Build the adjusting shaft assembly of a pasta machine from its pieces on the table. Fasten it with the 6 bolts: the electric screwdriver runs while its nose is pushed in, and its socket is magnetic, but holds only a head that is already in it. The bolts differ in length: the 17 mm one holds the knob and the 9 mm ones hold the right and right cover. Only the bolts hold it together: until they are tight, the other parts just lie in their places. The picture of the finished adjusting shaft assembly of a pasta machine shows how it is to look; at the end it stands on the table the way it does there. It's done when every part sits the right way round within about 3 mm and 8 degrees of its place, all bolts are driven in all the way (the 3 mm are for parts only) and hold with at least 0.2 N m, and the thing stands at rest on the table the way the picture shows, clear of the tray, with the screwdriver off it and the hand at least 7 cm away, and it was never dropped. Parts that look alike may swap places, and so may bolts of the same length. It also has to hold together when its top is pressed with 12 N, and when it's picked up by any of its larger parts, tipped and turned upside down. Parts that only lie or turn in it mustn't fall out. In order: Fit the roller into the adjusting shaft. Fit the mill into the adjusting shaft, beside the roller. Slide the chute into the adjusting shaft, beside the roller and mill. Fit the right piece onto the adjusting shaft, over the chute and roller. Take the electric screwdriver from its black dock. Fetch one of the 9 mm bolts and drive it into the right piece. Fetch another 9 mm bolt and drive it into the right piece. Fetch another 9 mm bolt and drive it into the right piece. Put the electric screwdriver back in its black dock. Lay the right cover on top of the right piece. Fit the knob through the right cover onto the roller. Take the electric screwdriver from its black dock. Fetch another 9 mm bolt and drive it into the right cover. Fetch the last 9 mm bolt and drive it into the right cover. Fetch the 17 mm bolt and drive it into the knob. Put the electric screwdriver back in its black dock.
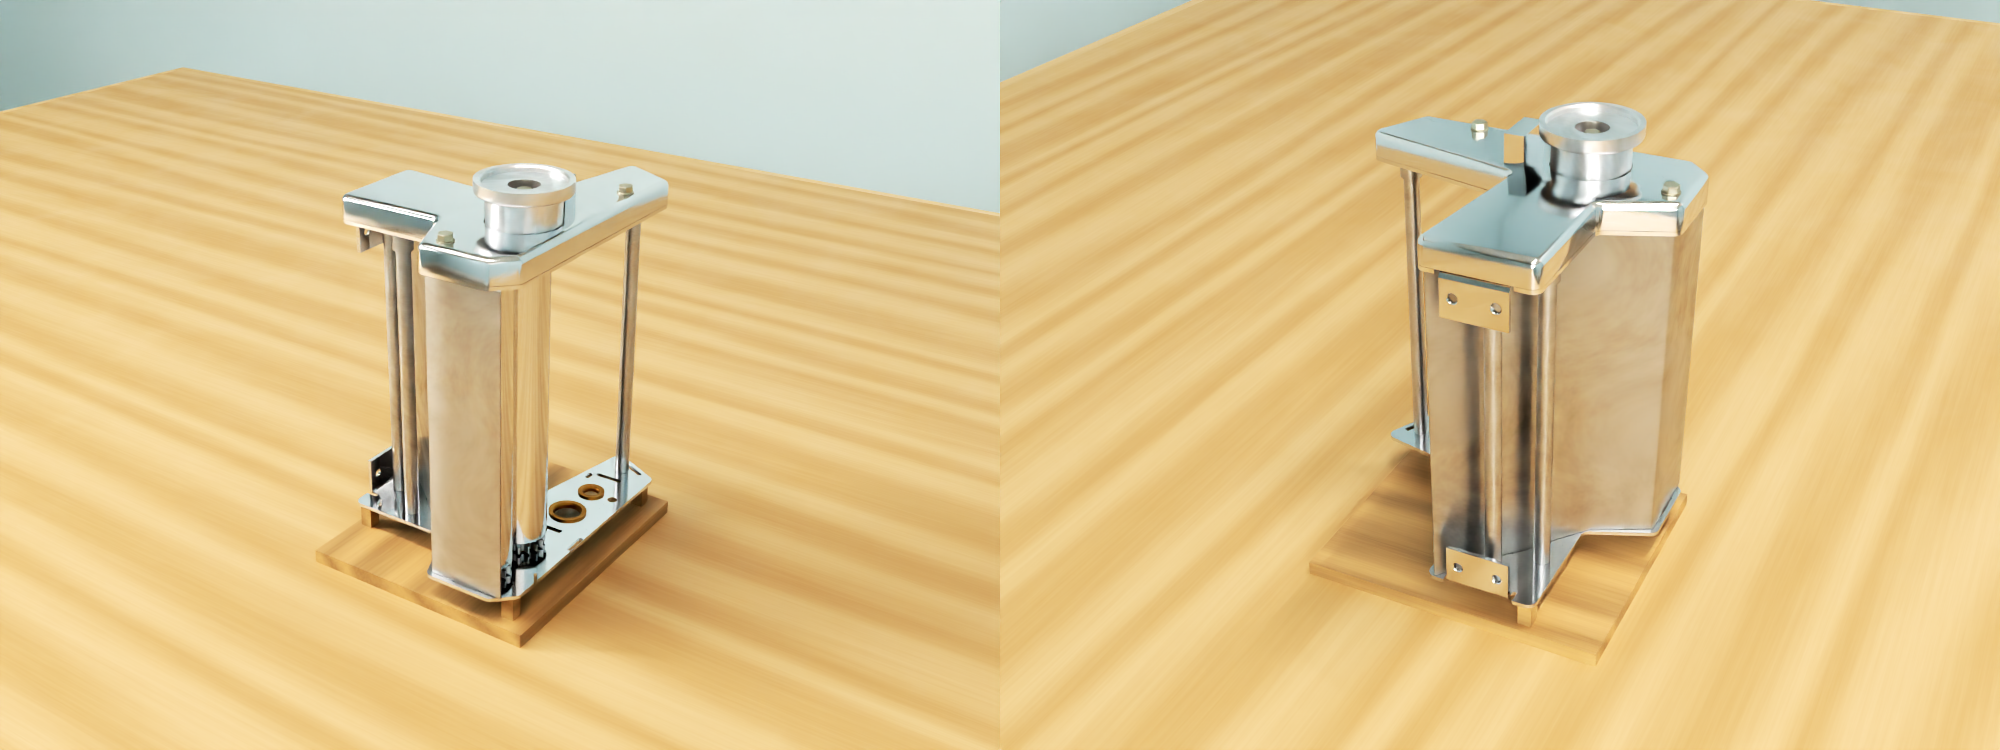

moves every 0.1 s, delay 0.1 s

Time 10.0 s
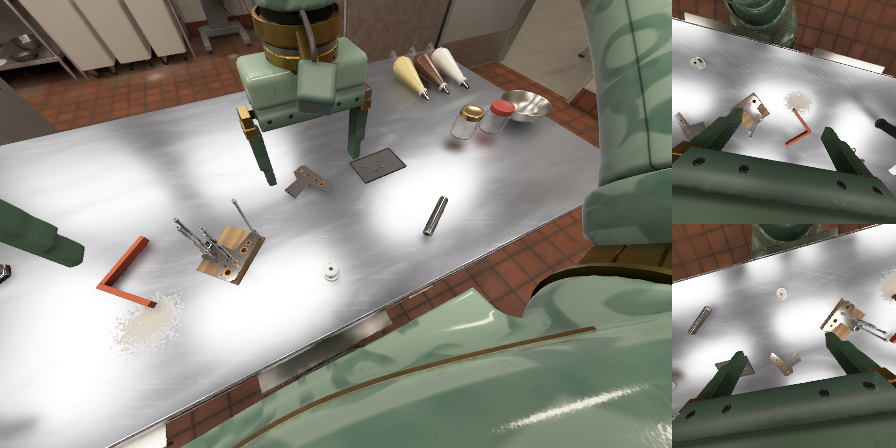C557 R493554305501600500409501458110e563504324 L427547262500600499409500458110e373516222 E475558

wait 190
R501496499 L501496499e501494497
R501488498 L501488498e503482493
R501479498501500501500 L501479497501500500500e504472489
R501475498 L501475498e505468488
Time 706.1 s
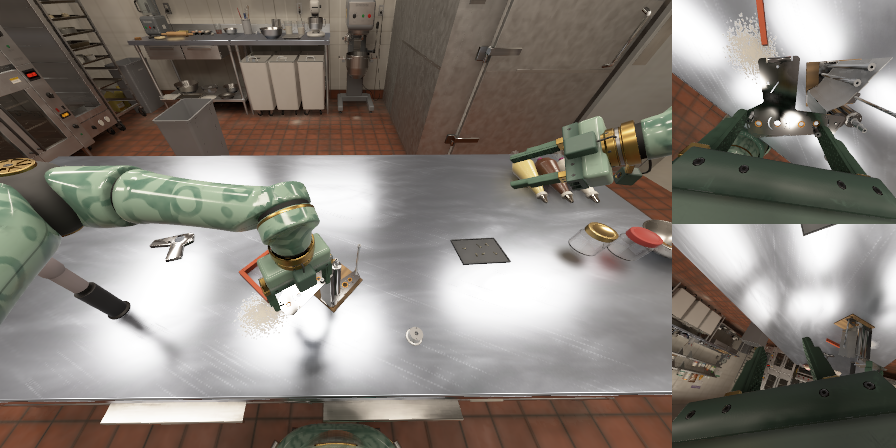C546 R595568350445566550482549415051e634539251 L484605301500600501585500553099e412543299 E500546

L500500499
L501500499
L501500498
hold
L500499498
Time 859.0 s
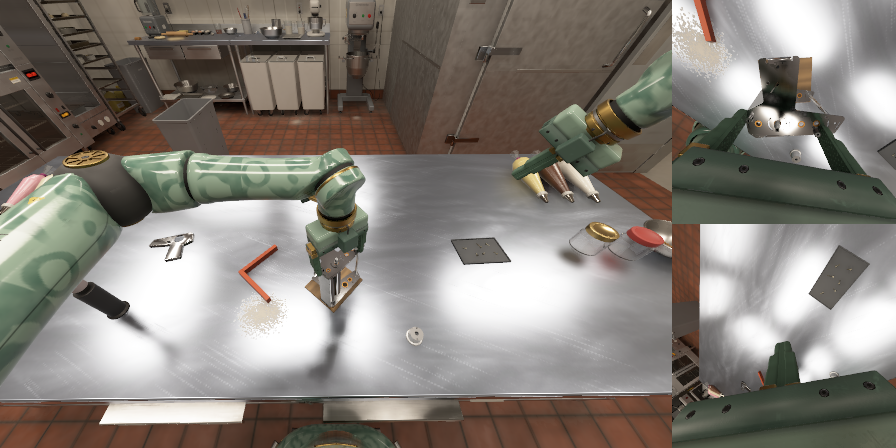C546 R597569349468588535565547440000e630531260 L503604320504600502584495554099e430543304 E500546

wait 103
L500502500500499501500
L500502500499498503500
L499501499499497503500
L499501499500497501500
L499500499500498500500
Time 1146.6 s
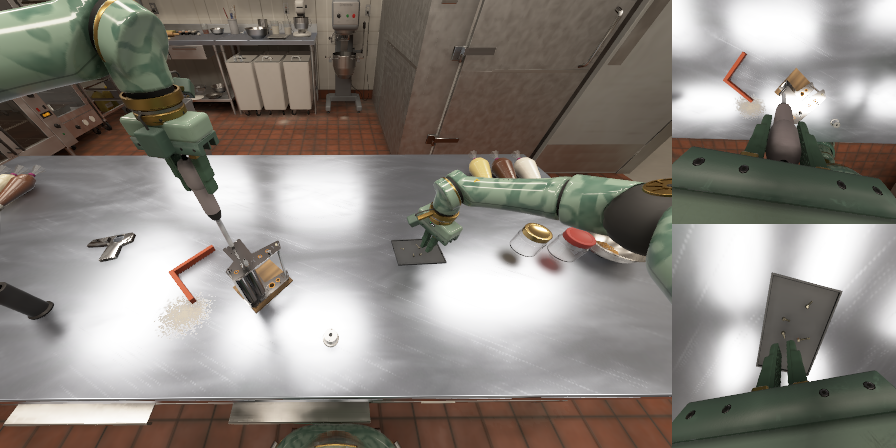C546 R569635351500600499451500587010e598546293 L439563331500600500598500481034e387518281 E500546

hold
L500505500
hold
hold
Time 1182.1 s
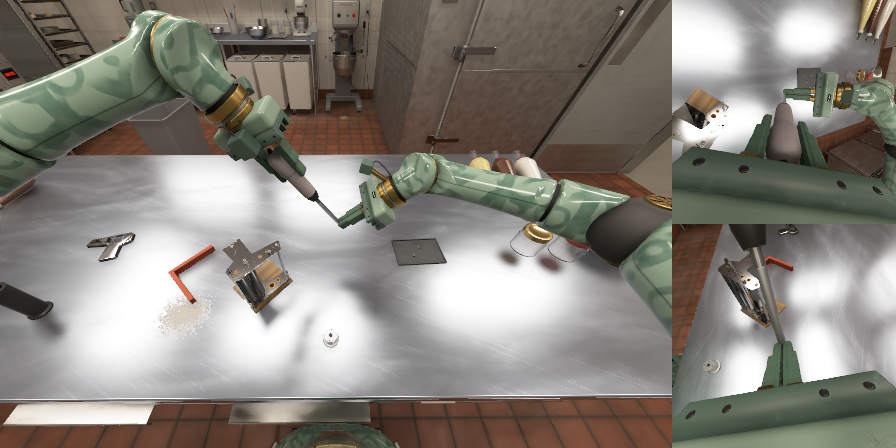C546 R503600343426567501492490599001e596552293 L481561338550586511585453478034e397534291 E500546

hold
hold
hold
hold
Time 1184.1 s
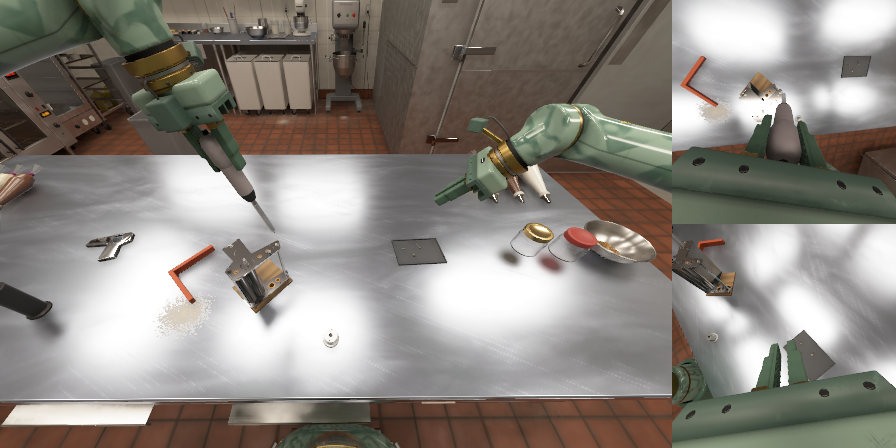C546 R561583347447582522545506589010e624535270 L455551330520598504596481480033e390518283 E500546

R549480503497517496500e509487484 L472500490498500511500
R550479504497517496500 L479507493498500508500
R550479504498517496500 L485511495498500506500
R543482502498516497500 L491514497
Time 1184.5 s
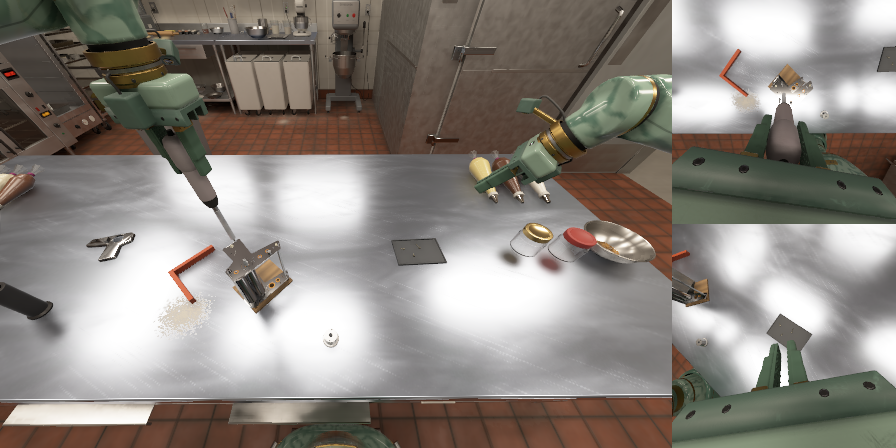C546 R583575348458586529566507575010e628531263 L442552327504600500598496481034e388513279 E500546

R534484501499513498500 L496516499
R520490500499508498500 L499512499
R509496500
hold
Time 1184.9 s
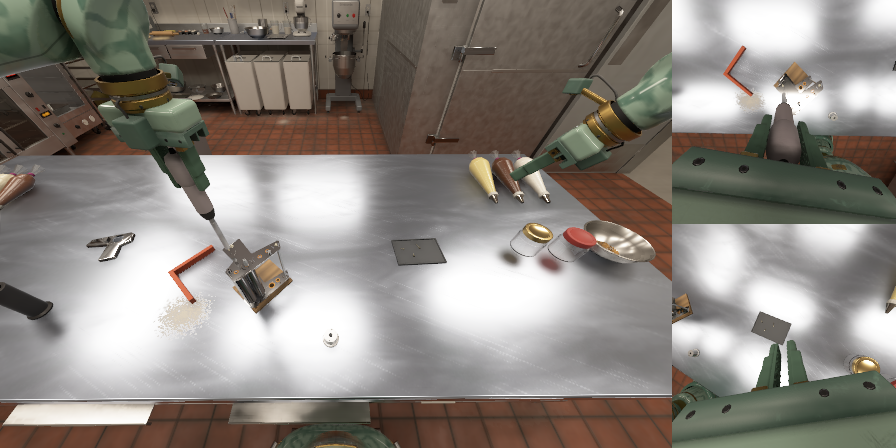C546 R597568348467588534579506561010e630529259 L440558326501600499598499481034e386516279 E500546

R500499500
hold
hold
hold
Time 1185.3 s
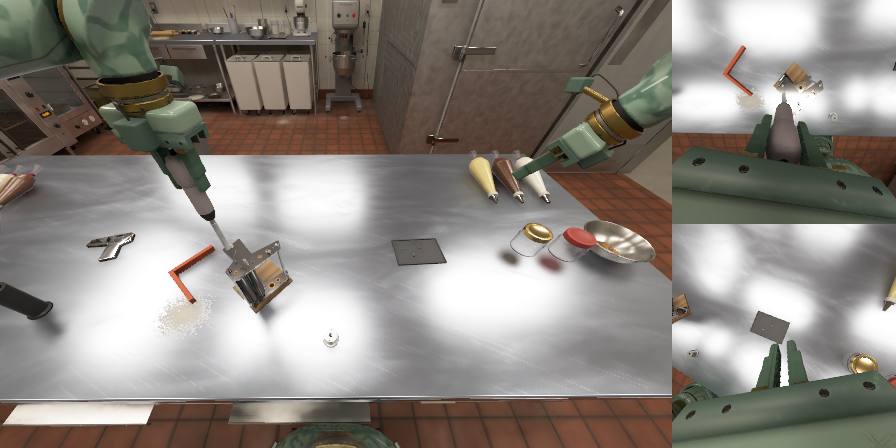C546 R598568349467588534579506561010e630529259 L440558326501600499598499481034e386516279 E500546

hold
hold
hold
hold
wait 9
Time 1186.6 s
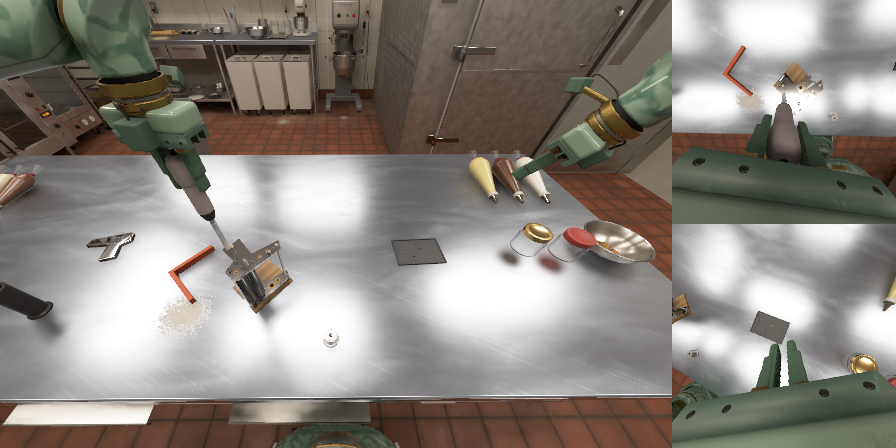C546 R597568349467588534579506561010e630529259 L440558326501600499598499481034e386516279 E500546

hold
hold
hold
hold
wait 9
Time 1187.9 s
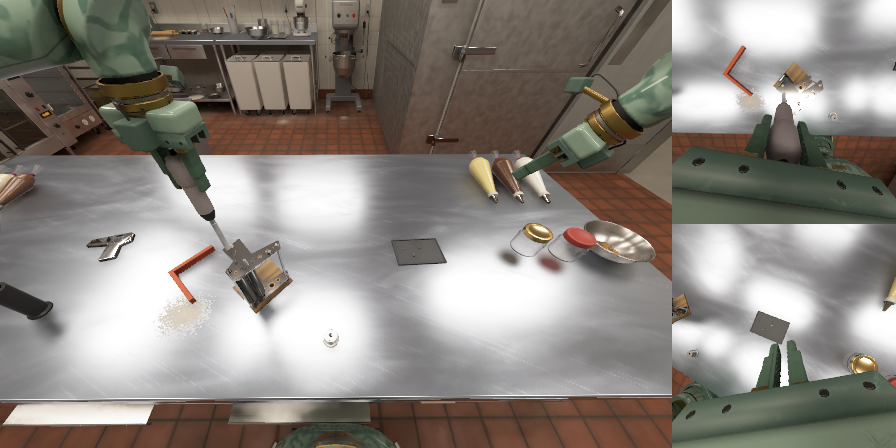C546 R597568349467588534579506561010e630529259 L440558326501600499598499481034e386516279 E500546

hold
hold
hold
hold
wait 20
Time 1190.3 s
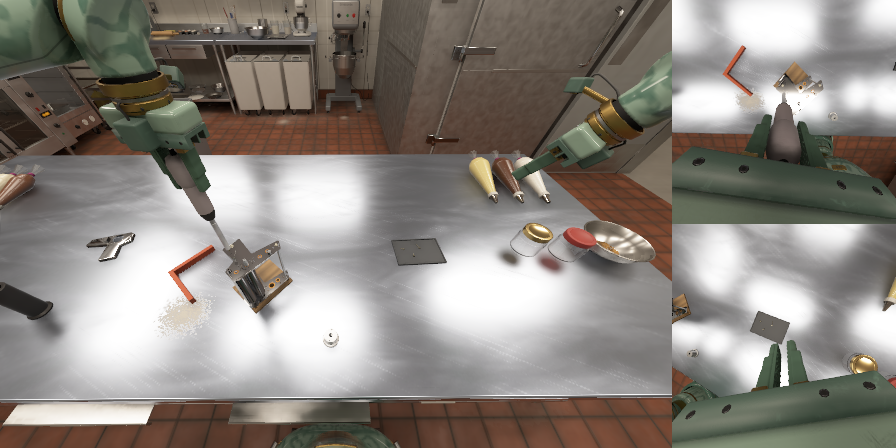C546 R597568349467588534579506561010e630529259 L440558326501600499598499481034e386516279 E500546

hold
hold
hold
hold
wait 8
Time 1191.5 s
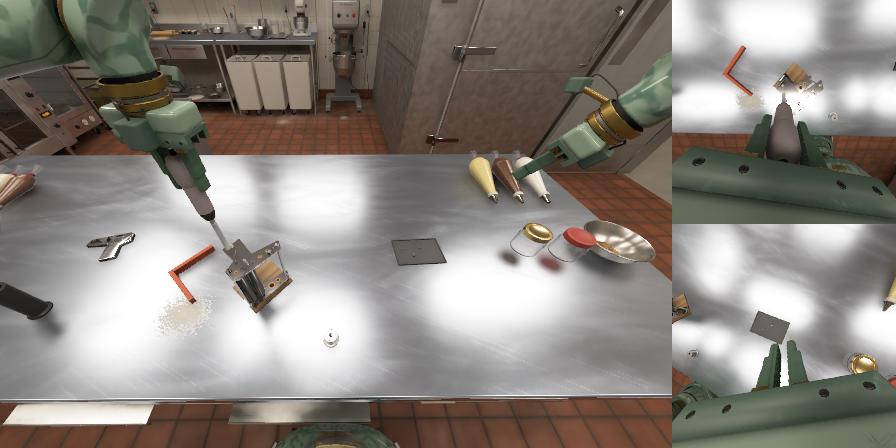C546 R597568349467588534579506561010e630529259 L440558326501600499598499481034e386516279 E500546

hold
hold
hold
hold
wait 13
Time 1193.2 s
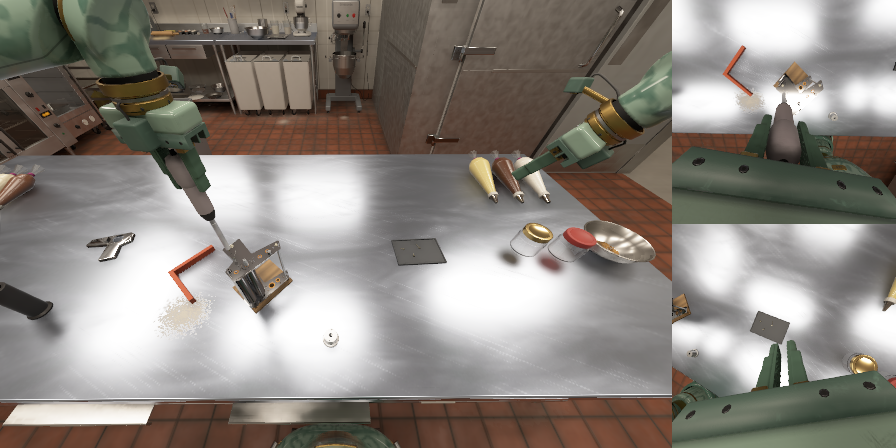C546 R597568349467588534579506561010e630529259 L440558326501600499598499481034e386516279 E500546

hold
hold
hold
hold
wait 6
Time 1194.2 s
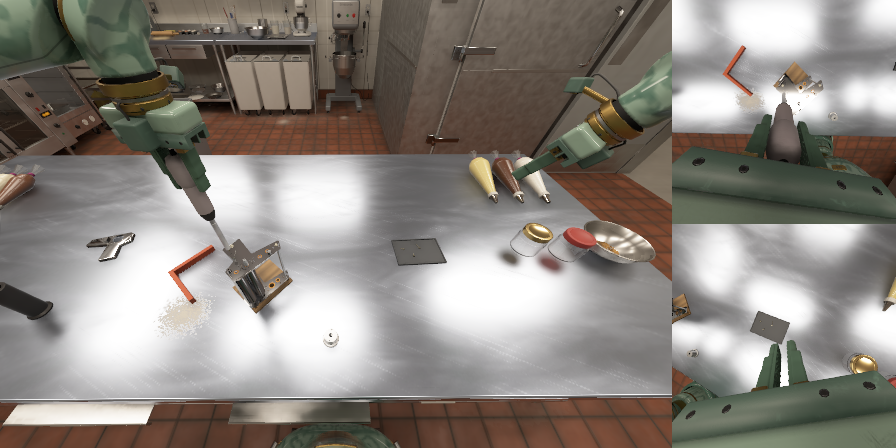C546 R597568349467588534579506561010e630529259 L440558326501600499598499481034e386516279 E500546

hold
hold
hold
hold
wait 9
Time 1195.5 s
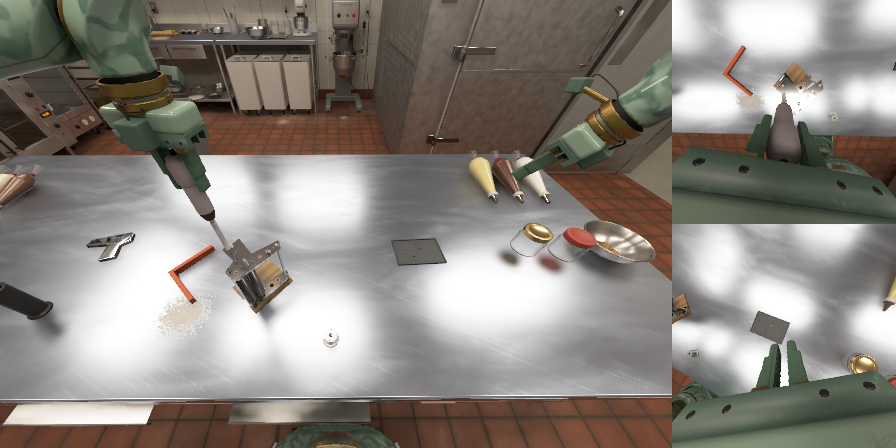C546 R597568349467588534579506561010e630529259 L440558326501600499598499481034e386516279 E500546

hold
hold
hold
hold
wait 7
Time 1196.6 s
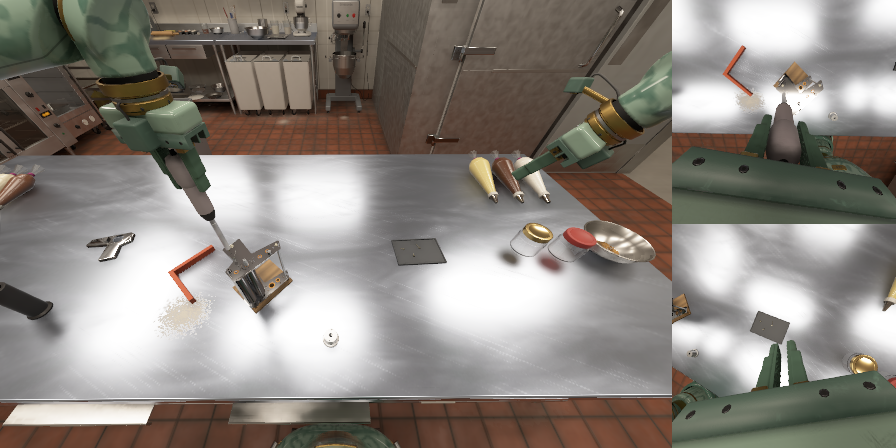C546 R597568349467588534579506561010e630529259 L440558326501600499598499481034e386516279 E500546

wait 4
L500499499500500501500
hold
L501499498501500501500
hold
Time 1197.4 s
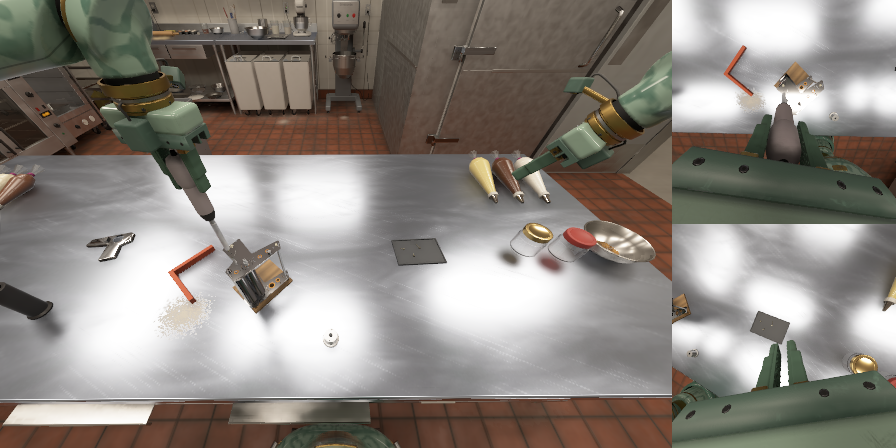C546 R597568349467588534579506561010e630529259 L440558326500600499598500481034e386516279 E500546

hold
hold
hold
hold
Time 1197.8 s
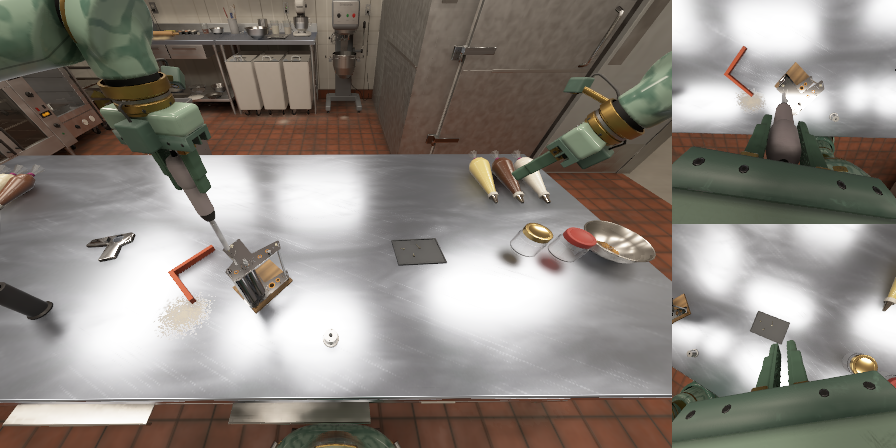C546 R597568349467588534579506561010e630529259 L440558326500600500598500481034e386516279 E500546

hold
hold
hold
hold
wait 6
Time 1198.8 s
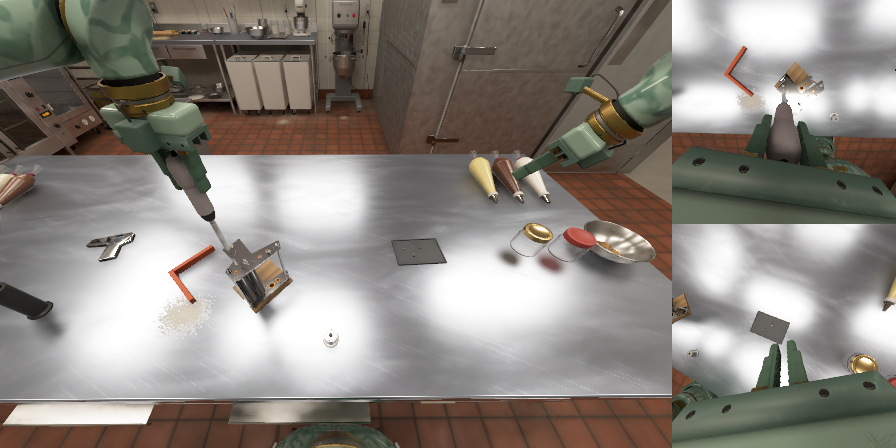C546 R597568349467588534579506561010e630529259 L440558326500600500598500481034e386516279 E500546

hold
hold
hold
hold
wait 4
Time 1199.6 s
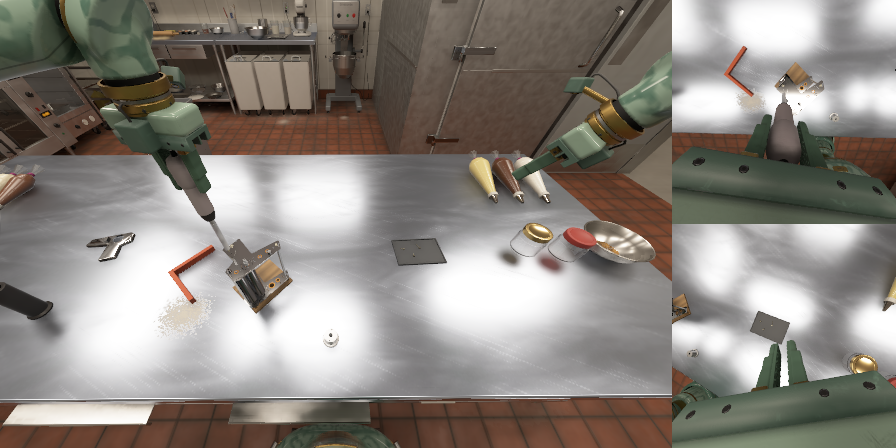C546 R597568349467588534579506561010e630529259 L440558326500600500598500481034e386516279 E500546

hold
hold
hold
hold
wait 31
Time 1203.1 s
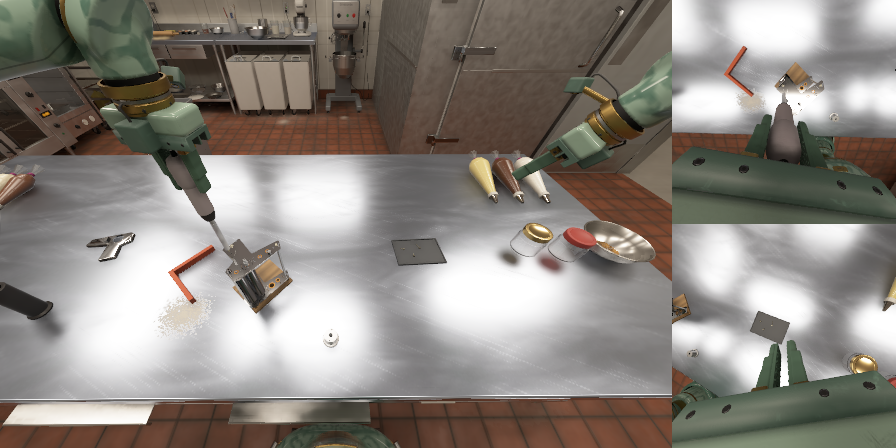C546 R597568349467588534579506561010e630529259 L440558326500600500598500481034e386516279 E500546

hold
hold
hold
hold
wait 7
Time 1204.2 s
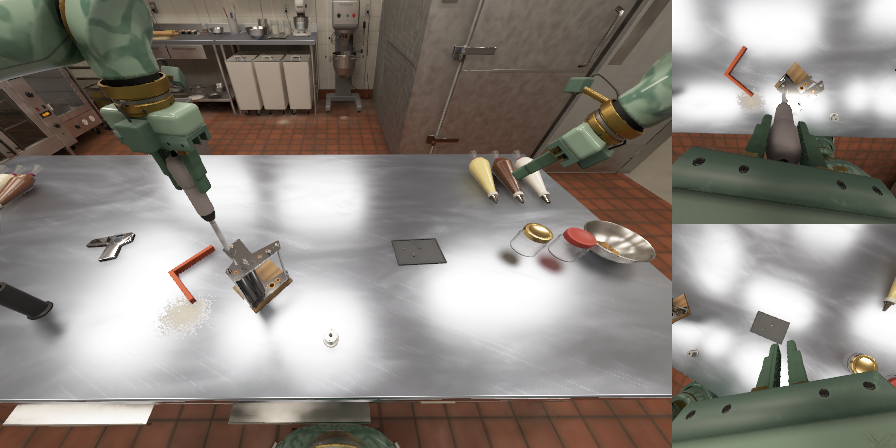C546 R597568349467588534579506561010e630529259 L440558326500600500598500481034e386516279 E500546

hold
hold
hold
hold
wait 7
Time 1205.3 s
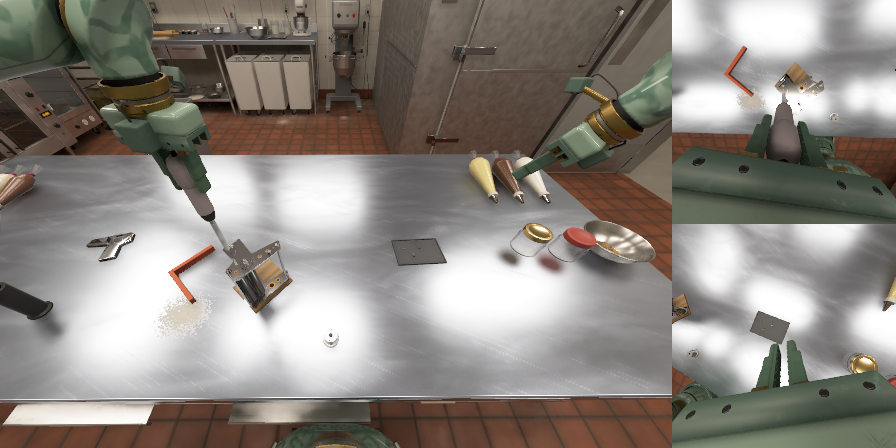C546 R597568349467588534579506561010e630529259 L440558326500600500598500481034e386516279 E500546

hold
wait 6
L501499499
L501500499
L501500499
